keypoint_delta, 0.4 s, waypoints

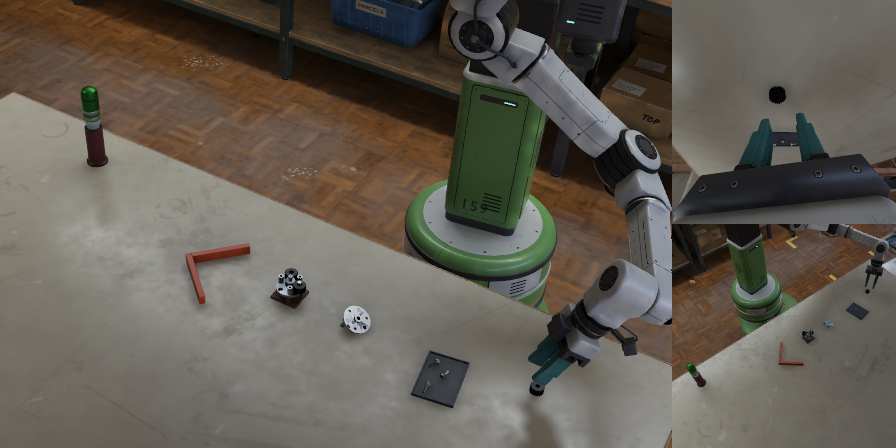R 420 1282 1207, -47 88 0, 0 0 -100, 35. Base. Camera 1349, 3 63 78, 100 -5 0

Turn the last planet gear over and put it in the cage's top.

R544567473453440557417439563 B500500500
